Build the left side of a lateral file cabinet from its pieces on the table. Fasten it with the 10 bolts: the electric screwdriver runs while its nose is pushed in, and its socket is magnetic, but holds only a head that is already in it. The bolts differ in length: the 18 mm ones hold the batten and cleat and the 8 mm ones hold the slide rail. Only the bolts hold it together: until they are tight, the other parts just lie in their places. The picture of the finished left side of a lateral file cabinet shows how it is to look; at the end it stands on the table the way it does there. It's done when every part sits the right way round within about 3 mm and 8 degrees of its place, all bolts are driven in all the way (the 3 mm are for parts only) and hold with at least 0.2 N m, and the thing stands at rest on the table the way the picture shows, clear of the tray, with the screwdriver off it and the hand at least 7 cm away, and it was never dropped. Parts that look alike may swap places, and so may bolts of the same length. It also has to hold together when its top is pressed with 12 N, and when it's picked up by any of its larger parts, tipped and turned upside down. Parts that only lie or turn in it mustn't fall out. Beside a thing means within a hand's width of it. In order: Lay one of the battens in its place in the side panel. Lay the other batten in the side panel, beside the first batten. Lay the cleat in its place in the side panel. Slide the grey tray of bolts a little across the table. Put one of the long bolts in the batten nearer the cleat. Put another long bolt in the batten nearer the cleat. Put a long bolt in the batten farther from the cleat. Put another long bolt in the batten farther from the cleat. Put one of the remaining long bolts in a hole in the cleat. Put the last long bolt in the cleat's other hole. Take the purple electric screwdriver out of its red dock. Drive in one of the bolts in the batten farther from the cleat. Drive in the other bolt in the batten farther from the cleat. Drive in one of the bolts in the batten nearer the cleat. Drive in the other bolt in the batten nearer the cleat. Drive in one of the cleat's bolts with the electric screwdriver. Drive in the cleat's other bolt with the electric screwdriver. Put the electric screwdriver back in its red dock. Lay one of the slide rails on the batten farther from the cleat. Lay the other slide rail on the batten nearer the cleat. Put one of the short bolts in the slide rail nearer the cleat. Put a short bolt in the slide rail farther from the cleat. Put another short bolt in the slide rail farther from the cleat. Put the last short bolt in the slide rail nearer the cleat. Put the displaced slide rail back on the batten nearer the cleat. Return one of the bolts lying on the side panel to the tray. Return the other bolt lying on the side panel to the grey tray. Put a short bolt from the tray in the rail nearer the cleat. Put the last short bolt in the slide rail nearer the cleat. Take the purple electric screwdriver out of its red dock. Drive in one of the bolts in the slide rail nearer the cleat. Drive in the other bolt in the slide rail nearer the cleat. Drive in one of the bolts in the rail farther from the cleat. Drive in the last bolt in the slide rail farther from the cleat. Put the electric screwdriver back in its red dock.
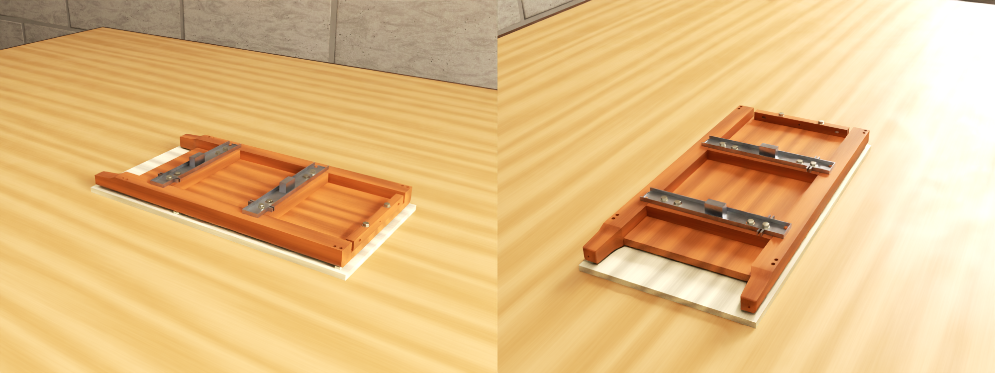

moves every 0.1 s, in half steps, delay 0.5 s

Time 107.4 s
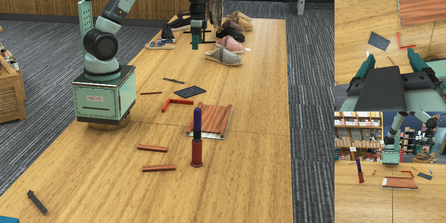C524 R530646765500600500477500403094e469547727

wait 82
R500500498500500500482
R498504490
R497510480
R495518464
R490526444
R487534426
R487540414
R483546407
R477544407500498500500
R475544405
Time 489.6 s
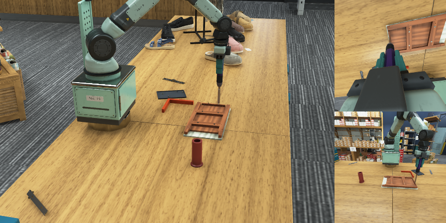C524 R555669737500600500475500403027e492563718

R500518500
hold
R500510500500500498500
R500508500
hold
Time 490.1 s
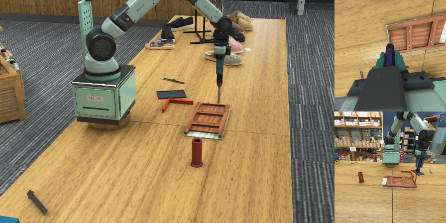C524 R555670737500600500475500403027e492564718

hold
R500510500
hold
hold
hold
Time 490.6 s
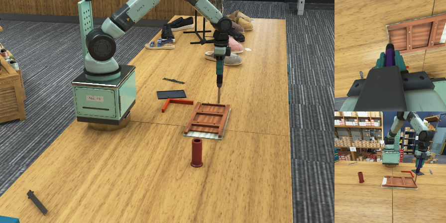C524 R555670737500600500475500403027e492564718

hold
hold
hold
hold
R500510498
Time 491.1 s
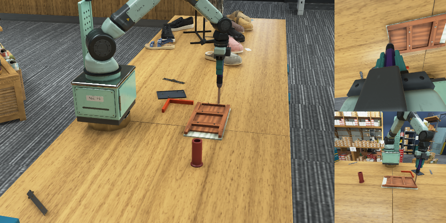C524 R555670737500600500475500403027e492564718

hold
R500508500
R500508500
hold
R500510500
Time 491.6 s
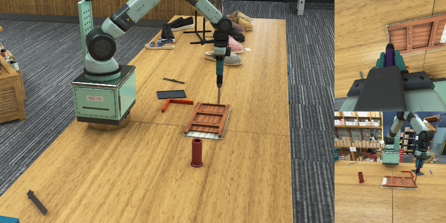C524 R555671737500600500475500403027e492564718

hold
hold
hold
hold
hold
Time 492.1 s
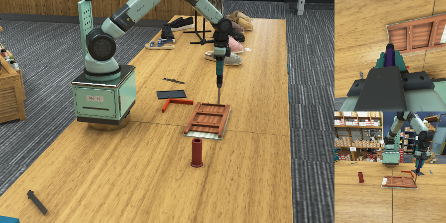C524 R555671737500600500475500403027e492564718

R500510498
hold
hold
hold
hold
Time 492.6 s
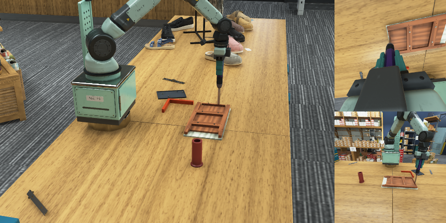C524 R555671737500600500475500403027e492564718

hold
R500510500
hold
hold
hold
